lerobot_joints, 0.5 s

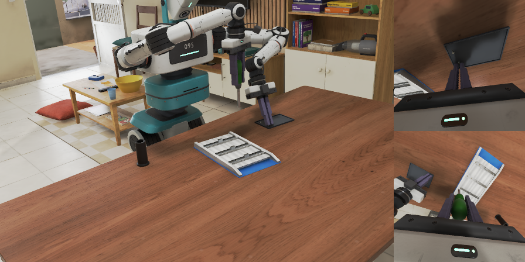R joints 110 9 -84 85 -72 101 -114, 420 12 256, 1 0 -100, 21 -98 0, 35. L joints 79 64 -101 137 47 -68 67, 404 203 21, 43 -11 -90, 26 97 0, 6. Torso joints 282. Base. Camera 1553 -1097 722, -73 57 -39, 64 76 -7
{"right_j1.pos": 109.5, "right_j2.pos": 9.4, "right_j3.pos": -83.6, "right_j4.pos": 85.0, "right_j5.pos": -71.7, "right_j6.pos": 100.7, "right_j7.pos": -113.7, "right_grip.pos": 27, "left_j1.pos": 78.9, "left_j2.pos": 64.0, "left_j3.pos": -100.6, "left_j4.pos": 136.9, "left_j5.pos": 47.1, "left_j6.pos": -67.9, "left_j7.pos": 67.3, "left_grip.pos": 5, "t1.pos": 282.1, "forward.pos": 0.0, "left.pos": 0.0, "turn_left.pos": 0.0}

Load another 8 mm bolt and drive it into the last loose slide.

{"right_j1.pos": 109.6, "right_j2.pos": 9.4, "right_j3.pos": -83.6, "right_j4.pos": 84.9, "right_j5.pos": -71.7, "right_j6.pos": 100.8, "right_j7.pos": -113.7, "right_grip.pos": 0, "left_j1.pos": 81.6, "left_j2.pos": 60.3, "left_j3.pos": -99.1, "left_j4.pos": 131.4, "left_j5.pos": 59.9, "left_j6.pos": -71.3, "left_j7.pos": 61.9, "left_grip.pos": 6, "t1.pos": 282.2, "forward.pos": -0.1, "left.pos": 0.0, "turn_left.pos": 0.0}
